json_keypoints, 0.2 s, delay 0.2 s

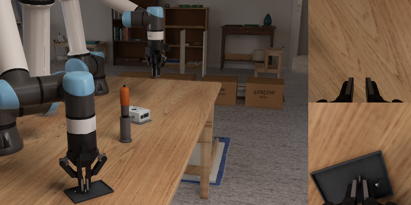R 481 -643 36, 0 2 -100, -87 -50 0, 6. L 446 260 171, 1 1 -100, 87 -50 0, 18. Camera 910 -1528 524, -25 93 -27, 97 26 0
{"right": {"points": [481.0, -644.4, 155.8, 491.7, -636.1, 35.9, 469.3, -649.0, 35.8]}, "left": {"points": [445.4, 258.9, 291.1, 462.9, 250.1, 171.2, 429.9, 269.0, 171.0]}}

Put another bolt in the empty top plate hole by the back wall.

{"right": {"points": [501.5, -601.9, 177.5, 502.4, -586.0, 58.0, 482.5, -598.1, 58.5]}, "left": {"points": [445.4, 258.8, 291.1, 463.0, 249.9, 171.2, 430.0, 268.8, 171.0]}}
